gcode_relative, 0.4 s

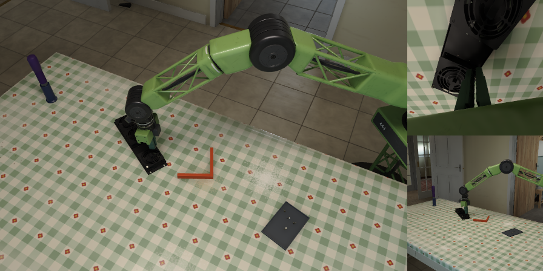R 1052 -231 22, -8 4 -100, -48 -88 0, 6. Base. Camera 1068 584 1084, -16 -60 -78, -97 25 0

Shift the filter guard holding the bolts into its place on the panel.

G91 G1 X0.0 Y0.0 Z0.0 A0.0 B0.0 C0.0 S0.0
